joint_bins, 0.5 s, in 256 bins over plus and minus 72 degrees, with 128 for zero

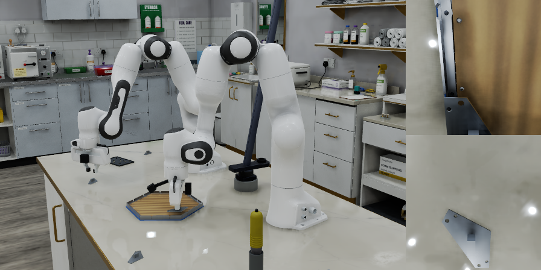R joints -4 22 -4 137 4 21 -45, 552 -428 58, 0 0 -100, -57 82 0, 30. L joints 37 14 -2 156 3 10 2, 385 139 49, 0 0 -100, -50 -87 0, 7. Camera 1062 1659 707, -45 -86 -23, -89 46 -2

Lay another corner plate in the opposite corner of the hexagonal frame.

128 128 128 128 128 128 128 94 128 132 129 126 129 126 129 0
